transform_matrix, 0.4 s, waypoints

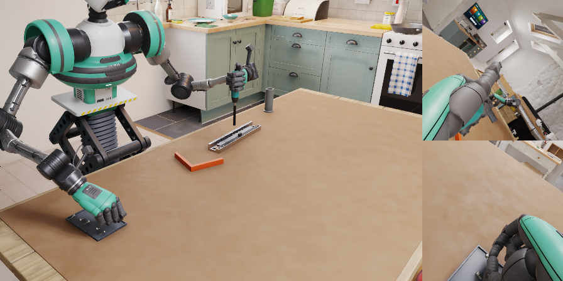R 557 -347 19, 4 23 -97, 95 29 11, 0, tips 18 40 106, 19 52 108, 6 45 63, -10 43 56, -22 42 51. L 398 285 272, -39 -92 3, -92 39 -3, 0, tips 65 -95 79, 22 -47 82, 5 -45 82, -11 -39 79, -29 -51 78. Base. Camera 1334 -843 658, -60 69 -41, 75 66 1
right matrix: -0.307 0.951 0.043 0.557 0.928 0.289 0.235 -0.347 0.211 0.112 -0.971 0.019; gripper: 0.000; thumb: 0.018 0.040 0.106; index: 0.019 0.052 0.108; middle: 0.006 0.045 0.063; ring: -0.010 0.043 0.056; little: -0.022 0.042 0.051
left matrix: -0.015 -0.922 -0.388 0.398 0.043 0.387 -0.921 0.285 0.999 -0.031 0.034 0.272; gripper: 0.000; thumb: 0.065 -0.095 0.079; index: 0.022 -0.047 0.082; middle: 0.005 -0.045 0.082; ring: -0.011 -0.039 0.079; little: -0.029 -0.051 0.078
base: 0.000 0.000 0.000

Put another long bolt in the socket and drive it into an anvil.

right matrix: -0.303 0.952 0.053 0.557 0.930 0.283 0.237 -0.347 0.211 0.121 -0.970 0.025; gripper: 0.001; thumb: 0.020 0.056 0.096; index: 0.023 0.037 0.097; ring: -0.011 0.043 0.056
left matrix: -0.007 -0.922 -0.388 0.397 0.046 0.387 -0.921 0.284 0.999 -0.024 0.040 0.273; thumb: 0.064 -0.096 0.080; index: 0.022 -0.047 0.079; middle: 0.005 -0.045 0.079; ring: -0.011 -0.040 0.076; little: -0.029 -0.052 0.079
